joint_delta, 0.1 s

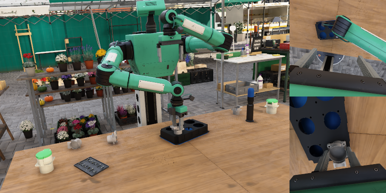R joints 78 25 -101 95 -103 76 -31, 561 -70 85, 0 0 -100, 97 24 -1, 46. L joints 92 6 -65 94 94 -115 90, 497 -64 442, 0 0 -100, 0 -100 0, 110. Torso joints 673. Base. Camera 1671 -597 600, -92 29 -27, 32 94 -7

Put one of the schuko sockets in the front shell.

R500496494491505495496490 L501500501499501499500500 T499 B500500500
